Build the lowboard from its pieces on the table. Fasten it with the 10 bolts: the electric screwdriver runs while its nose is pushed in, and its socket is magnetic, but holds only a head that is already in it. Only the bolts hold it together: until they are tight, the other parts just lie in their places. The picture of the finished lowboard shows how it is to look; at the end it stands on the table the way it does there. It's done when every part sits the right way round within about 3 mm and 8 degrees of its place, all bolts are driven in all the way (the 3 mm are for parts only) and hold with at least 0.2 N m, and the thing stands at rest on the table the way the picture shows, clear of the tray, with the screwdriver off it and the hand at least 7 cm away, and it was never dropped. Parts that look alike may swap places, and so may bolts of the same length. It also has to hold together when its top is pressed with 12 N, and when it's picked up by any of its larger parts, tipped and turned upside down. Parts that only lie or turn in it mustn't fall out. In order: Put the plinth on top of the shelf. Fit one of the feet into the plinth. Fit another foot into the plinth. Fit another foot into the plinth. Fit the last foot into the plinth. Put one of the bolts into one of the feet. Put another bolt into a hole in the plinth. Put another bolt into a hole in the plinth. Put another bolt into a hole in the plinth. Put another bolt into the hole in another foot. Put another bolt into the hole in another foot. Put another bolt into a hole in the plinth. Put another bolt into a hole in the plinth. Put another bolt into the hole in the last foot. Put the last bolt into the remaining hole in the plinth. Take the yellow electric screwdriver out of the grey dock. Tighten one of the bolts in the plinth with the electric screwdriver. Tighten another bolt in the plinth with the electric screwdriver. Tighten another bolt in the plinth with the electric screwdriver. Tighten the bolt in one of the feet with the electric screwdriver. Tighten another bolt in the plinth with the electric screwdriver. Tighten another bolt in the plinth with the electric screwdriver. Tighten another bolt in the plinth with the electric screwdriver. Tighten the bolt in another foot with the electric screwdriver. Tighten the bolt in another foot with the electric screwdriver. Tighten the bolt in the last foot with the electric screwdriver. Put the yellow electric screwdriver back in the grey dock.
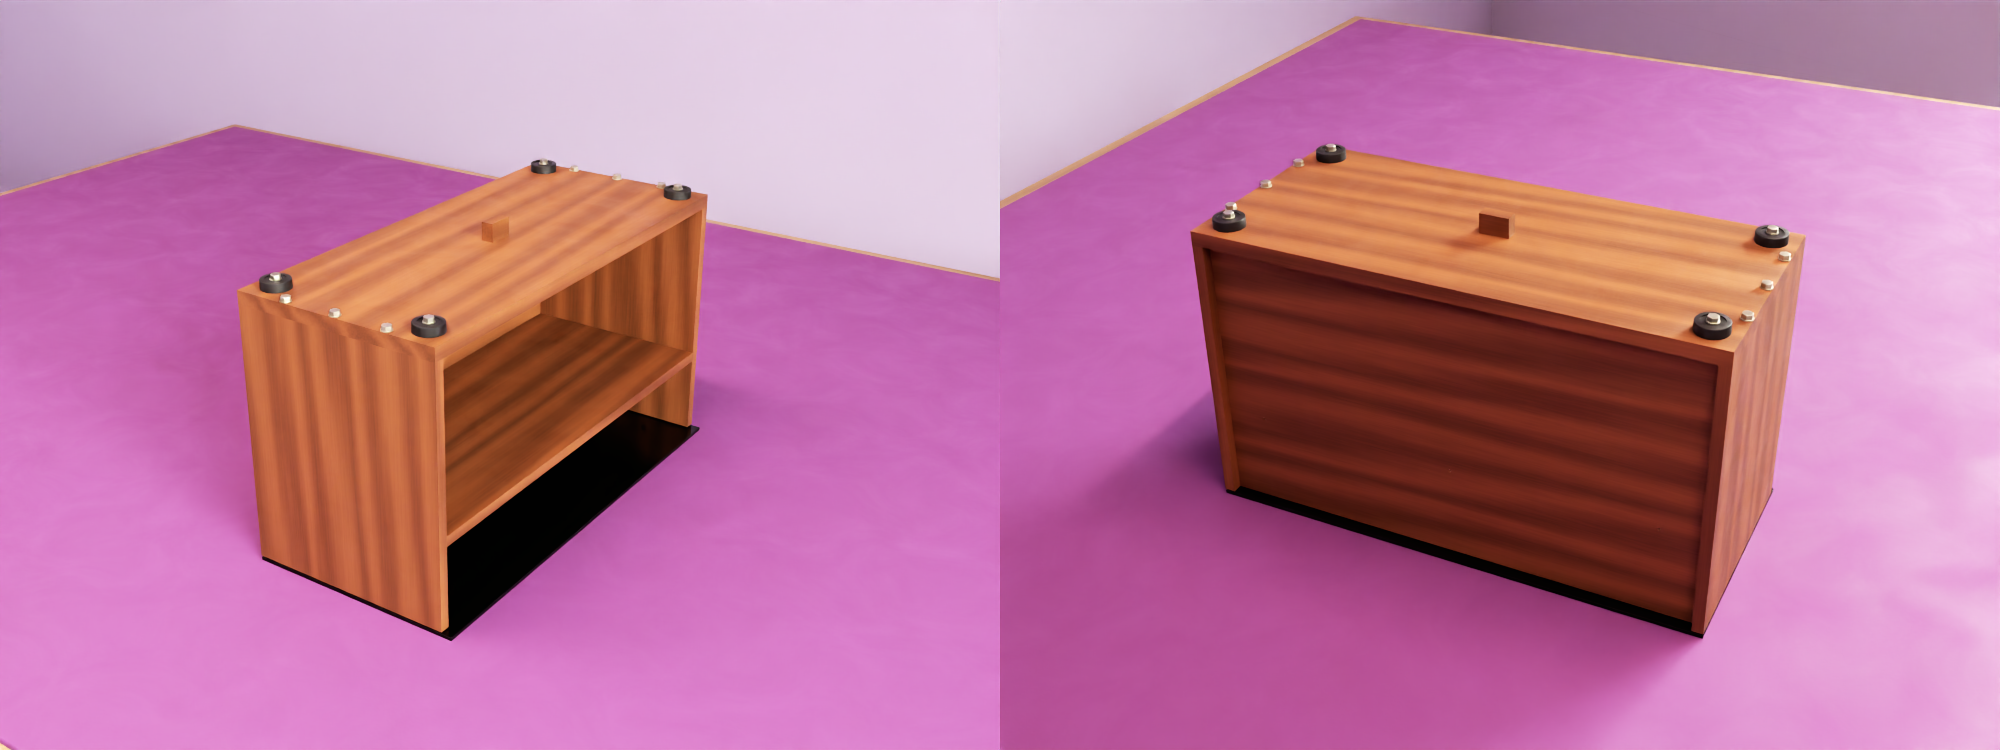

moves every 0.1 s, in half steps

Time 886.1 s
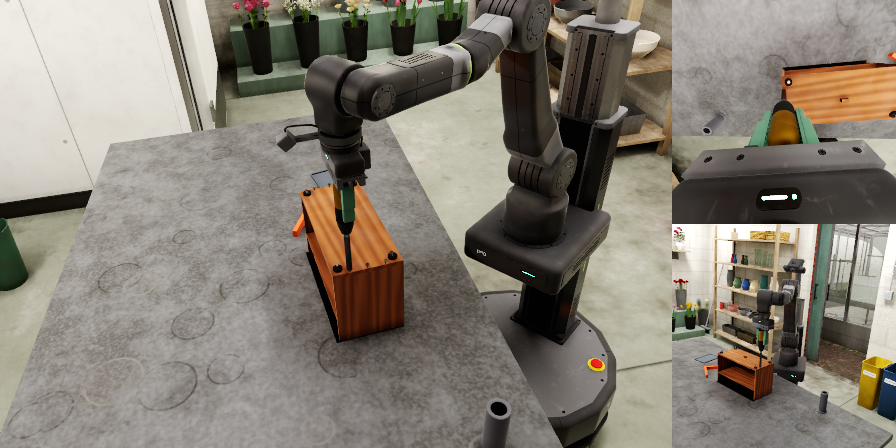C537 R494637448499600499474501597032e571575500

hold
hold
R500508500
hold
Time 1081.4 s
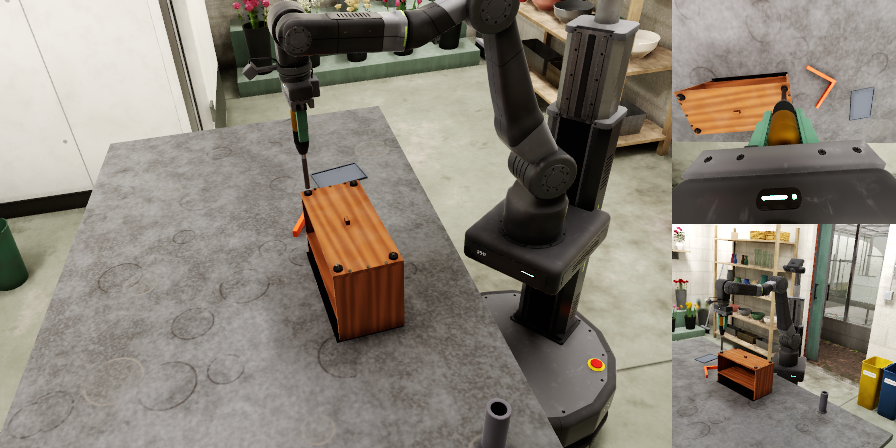C537 R471633517499600500474500597033e564572523

hold
hold
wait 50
R504492492
R506486482
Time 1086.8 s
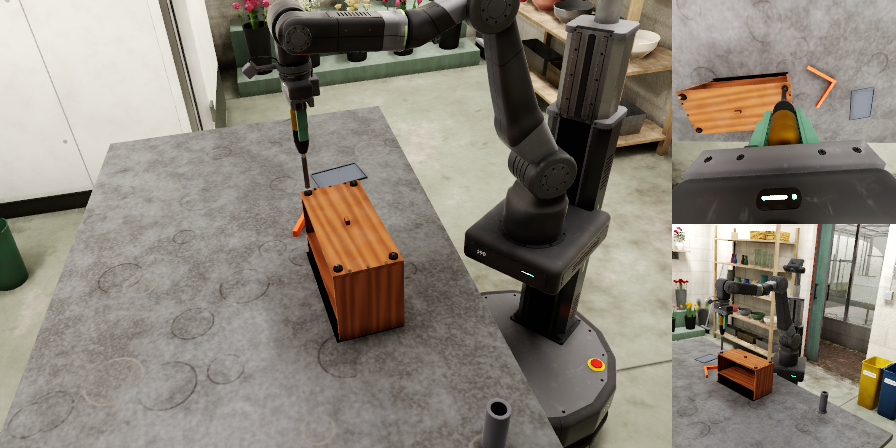C537 R471632517499600500474500597033e564572523

R511478460
R515472442
R518468424
R520470414
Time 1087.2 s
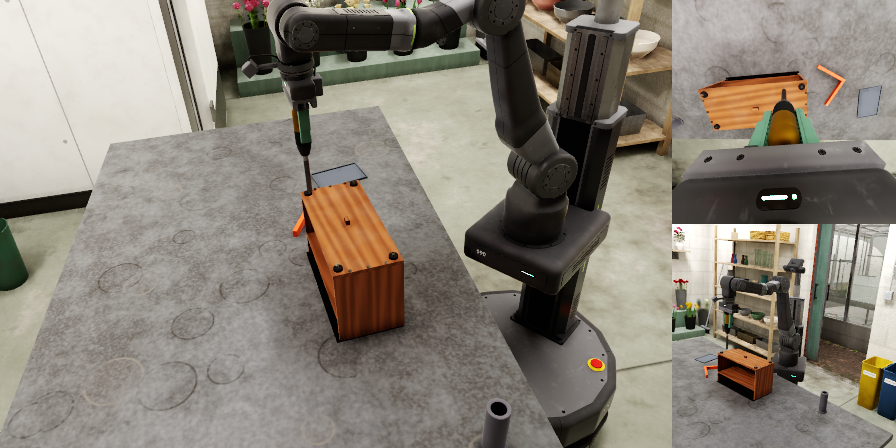C537 R474627503499600500474500597033e565572519

R522478410
R524486409
R524492406
R524494403
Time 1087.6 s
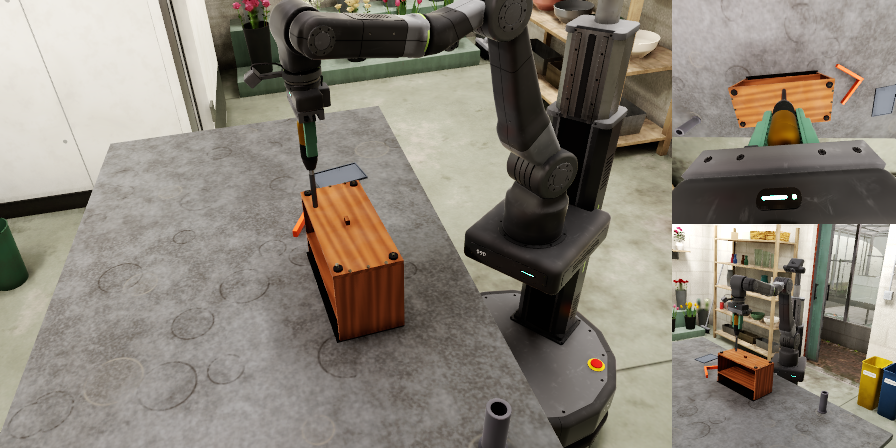C537 R479625483499600500474500597033e566573512

R524496406
R524500409
R524508409
R521514408
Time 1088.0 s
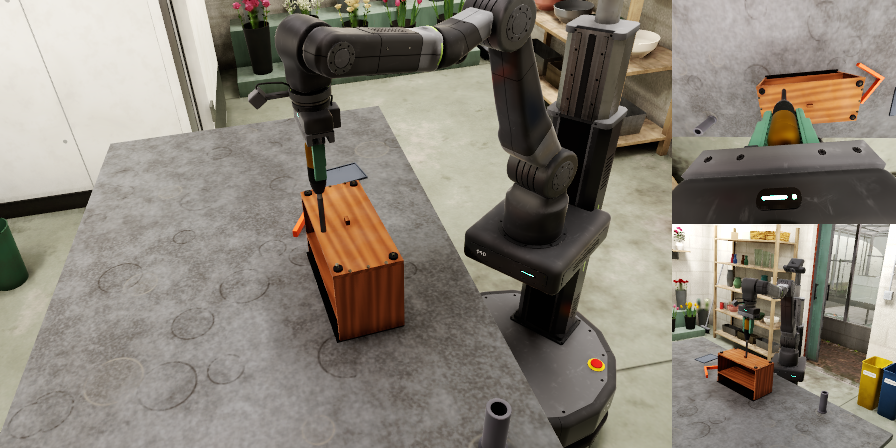C537 R483626462499600500474500597033e566575504

R520518414
R522520426
R517520451
R509518480
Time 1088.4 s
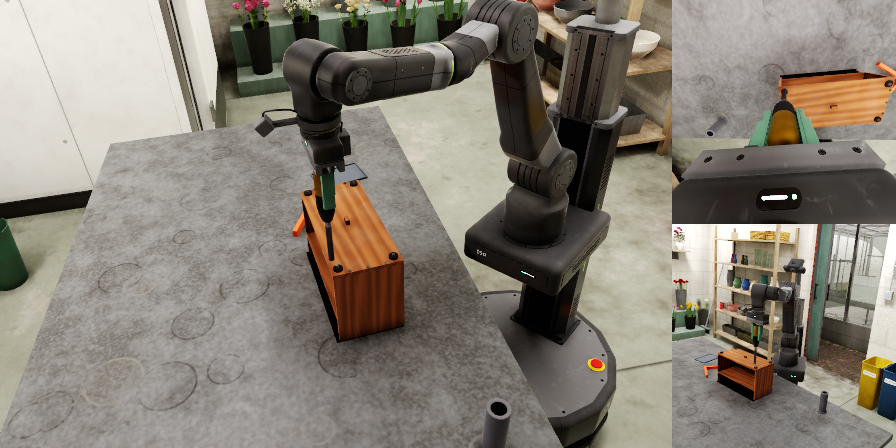C537 R486631449499600500474500597033e566578497

R503512497
hold
R501498502
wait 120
R507498505
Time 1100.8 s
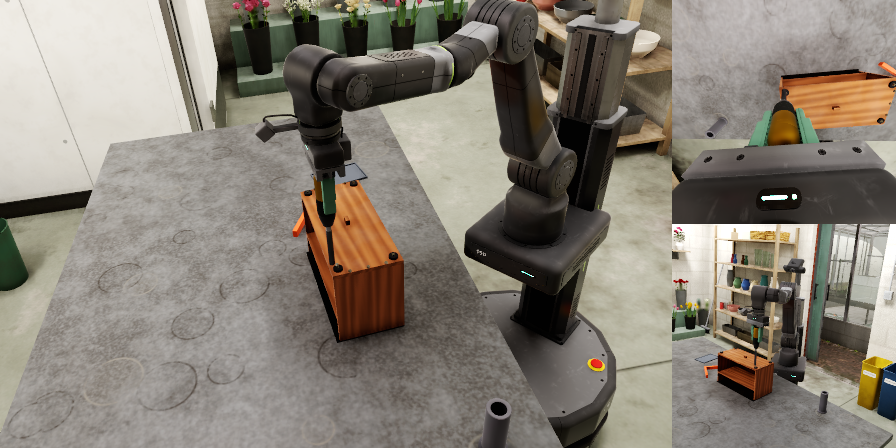C537 R486632449499600499474500597033e566578497

R510498510
R510500510
R509502508
hold
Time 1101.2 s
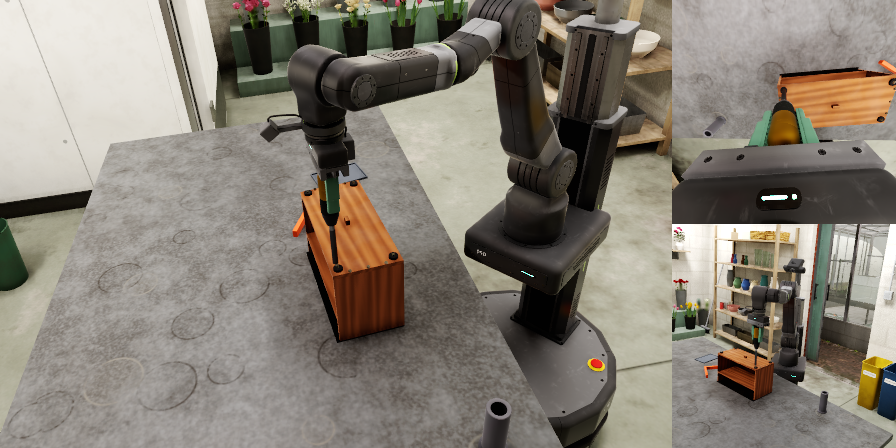C537 R488633450499600499474500597033e567576498

hold
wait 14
R503498500
R503500500
R504502502
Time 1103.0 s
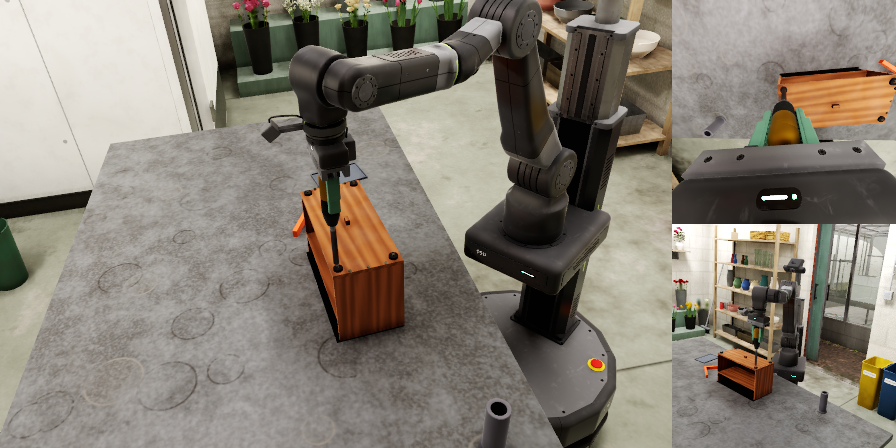C537 R488633450499600499474500597033e568576499

R503502500
R501502502499500498500
R494502502499500493500
R488500504498500491500
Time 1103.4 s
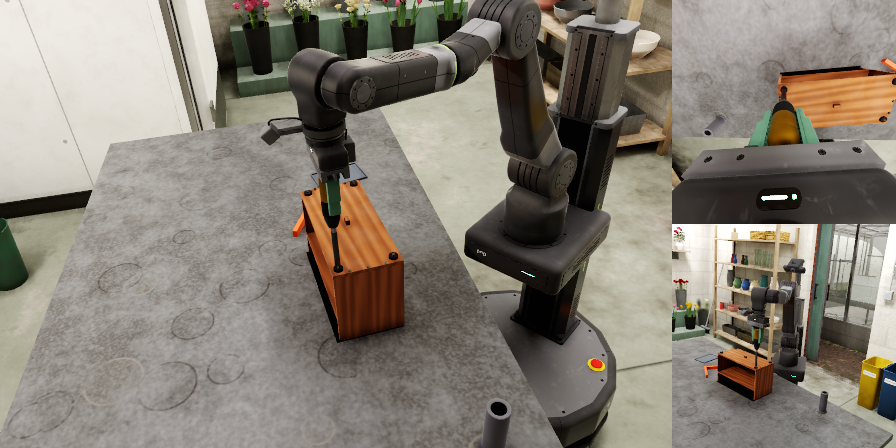C537 R488634450501600499474501597033e566577498

R485500504498500491500
R490500503498500491500
R495500504
hold
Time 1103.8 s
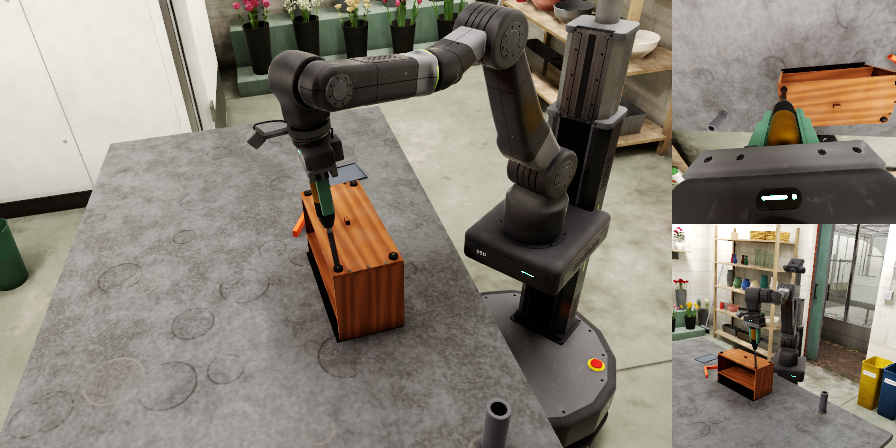C537 R485634451508600497474505597033e561580497

hold
hold
hold
hold
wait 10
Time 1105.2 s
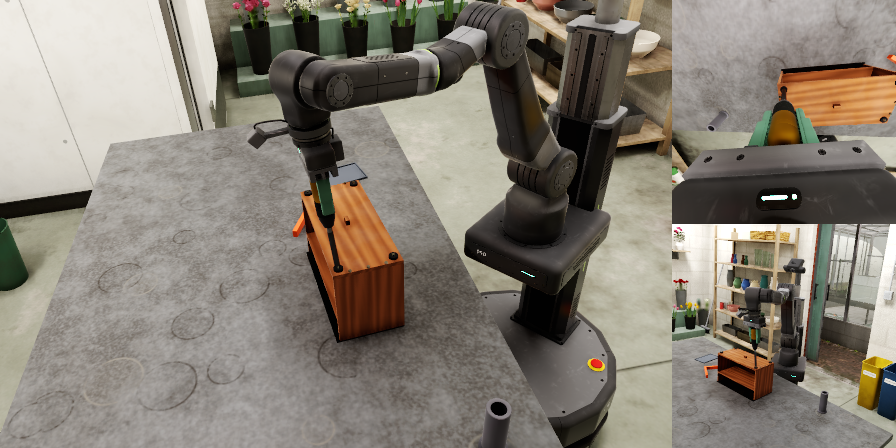C537 R486634451508600497474505597033e562580497

R503500500503500503500
R507498499502500506500
R513498500502500509500
R517498499502500512500
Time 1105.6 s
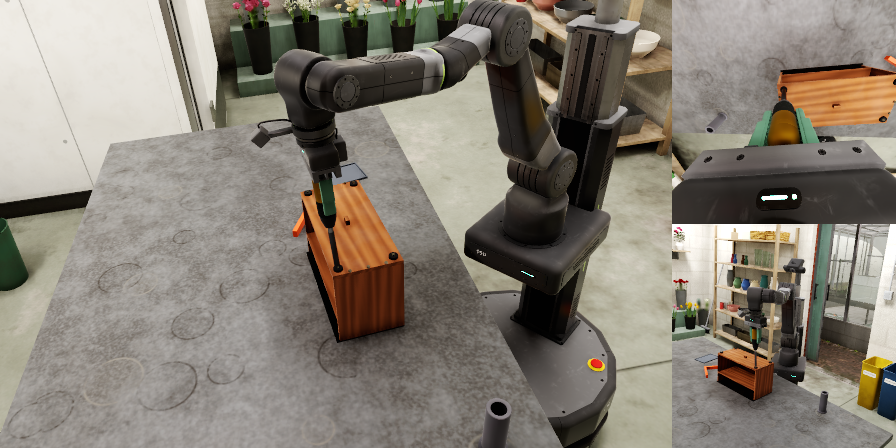C537 R487634450504600498474503597033e564578497

R516498500502500509500
R513498500502500506500
R507500502
R505502503
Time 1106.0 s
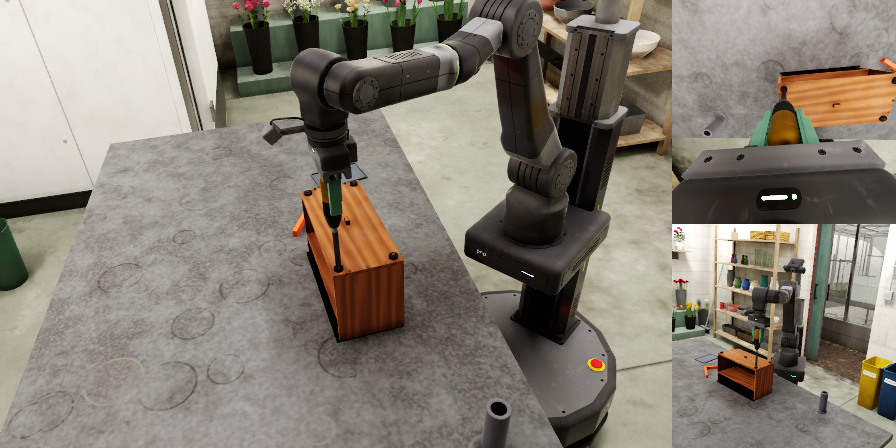C537 R489634450499600499474500597033e568576499

R503504503500500500500
R503506503
R501508502
R501508502
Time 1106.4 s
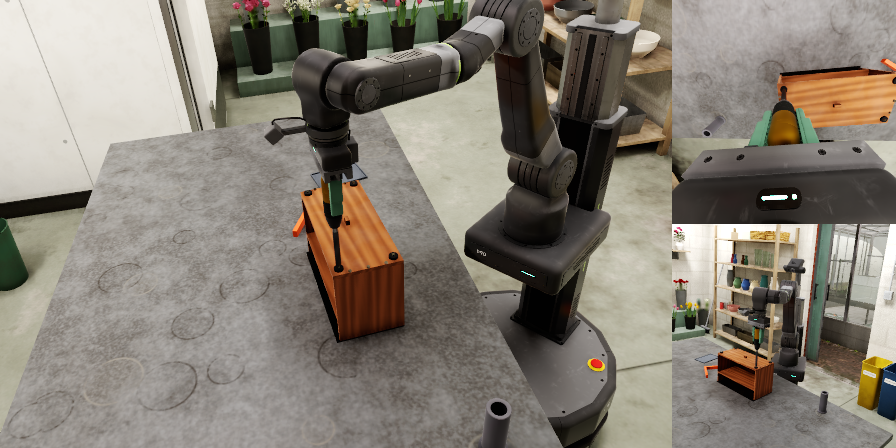C537 R489635450499600499474501597033e568576499

R500508500
R501508502
hold
R501508502
